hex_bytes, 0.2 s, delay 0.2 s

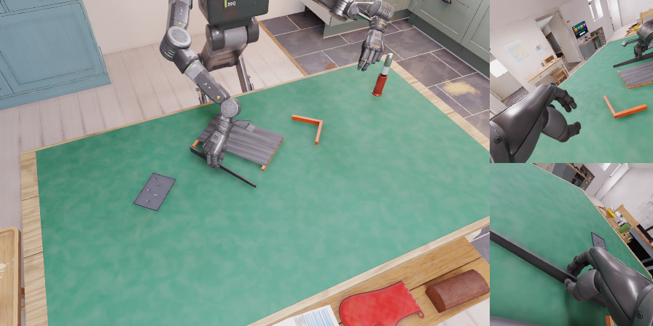R -97 1042 881, -2 100 -3, -58 -4 -81, 2, tips 16 38 122, 23 56 124, 6 56 124, -10 42 59, -22 41 53. L 463 825 1206, -25 93 -27, 11 30 95, 28, tips 15 -26 124, 23 -68 125, 6 -68 125, -10 -40 66, -21 -39 60. Base. Camera 1826, 0 76 65, 100 -1 0

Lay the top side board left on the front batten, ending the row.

8068067BD800800800FFF80181B7E97FD7EA7F78017EF7FE8008008007FB8007F1800800800800800800B69800800800800800800800800800800800800800800800800800800
